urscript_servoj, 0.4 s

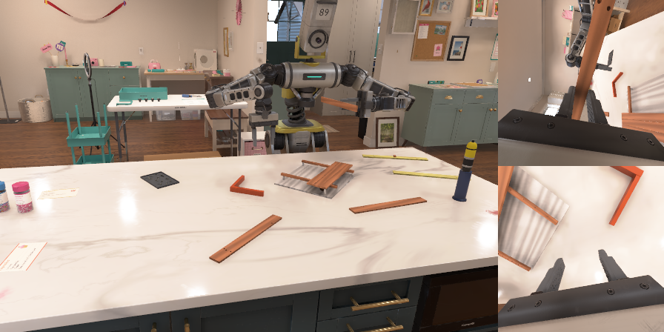R joints 45 65 -39 110 -102 102 34, 400 -332 148, 1 4 -100, 3 -100 -4, 64. L joints 54 51 -62 112 -29 36 8, 400 12 296, 0 -100 1, 4 -1 -100, 23. Torso joints 385. Base. Camera 1767 -745 559, -91 23 -34, 24 97 2
servoj([0.7837, 1.1377, -0.6865, 1.9205, -1.7800, 1.7765, 0.5866]) # right
rq_move(106) # right
servoj([0.9388, 0.8910, -1.0815, 1.9599, -0.5099, 0.6238, 0.1431]) # left
rq_move(203) # left
set_torso([0.385])
set_base([0.000, 0.000, 0.0000])

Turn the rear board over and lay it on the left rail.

servoj([0.7481, 1.1054, -0.5794, 1.9124, -1.5155, 1.6664, 0.4551]) # right
servoj([0.8713, 0.8699, -1.0005, 1.9612, -0.6033, 0.6528, -0.1280]) # left
rq_move(225) # left
set_base([0.000, 0.000, -0.0001])
